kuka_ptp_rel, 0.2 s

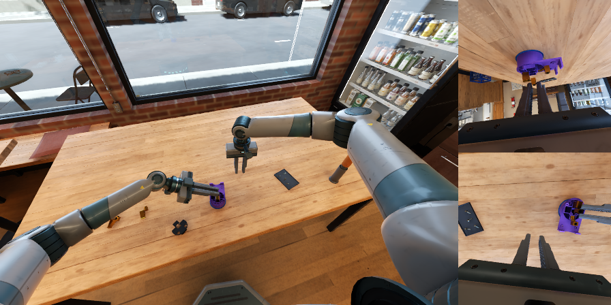R joints 79 27 -101 90 79 -74 67, 626 -125 119, 0 -1 -100, 3 100 -1, 23. L joints 39 36 -67 92 -74 43 -71, 542 0 88, -1 -88 -48, 100 -2 2, 12. Torso joints 807. Base. Camera 136 -10 772, 68 -9 -73, -13 -99 0

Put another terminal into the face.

L: PTP_REL {A1 -0.36, A2 -0.33, A3 0.06, A4 -0.69, A5 0.16, A6 0.01, A7 -0.77}
L: GRIP(0.1)
